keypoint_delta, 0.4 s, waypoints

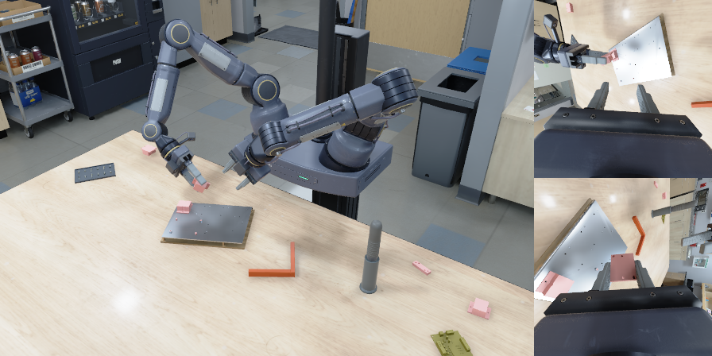R -226 861 1296, 65 58 -50, 36 -81 -47, 40. L -108 766 1183, -51 77 39, 61 64 -46, 51. Base. Camera 1007, -1 54 84, 100 2 0

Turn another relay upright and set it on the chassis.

R523499475525434455506499518 L500500501499500499499500499 B500499500
